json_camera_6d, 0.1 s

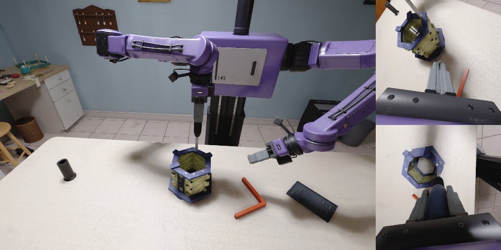R 38 -34 627, 0 83 56, 8 -55 83, 34. L 229 121 631, -71 43 56, 68 20 71, 2. Base. Camera 620, 1 -83 -56
{"right": {"position": [0.038, -0.034, 0.627], "rotation": [-0.997, -0.042, 0.063, 0.076, -0.554, 0.829], "gripper": 0.034}, "left": {"position": [0.229, 0.121, 0.631], "rotation": [-0.191, -0.883, 0.429, 0.677, 0.198, 0.709], "gripper": 0.002}, "base": [0.000, 0.000, 0.000]}

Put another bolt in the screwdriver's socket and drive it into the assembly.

{"right": {"position": [0.039, -0.031, 0.628], "rotation": [-0.997, -0.035, 0.068, 0.076, -0.556, 0.827], "gripper": 0.025}, "left": {"position": [0.170, 0.109, 0.633], "rotation": [-0.259, -0.962, 0.083, 0.526, -0.068, 0.848], "gripper": 0.003}, "base": [0.000, 0.000, 0.000]}
